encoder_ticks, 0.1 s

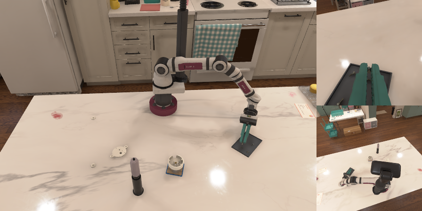R joints -74 74 65 -94 93 -61, 335 386 48, 81 -40 -42, -49 -86 -13, 6. Camera 1133 -48 964, -77 1 -64, 3 100 -2
1204,2891,2789,981,3104,1359,6

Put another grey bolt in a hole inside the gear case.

1245,2835,2839,1036,3092,1482,0
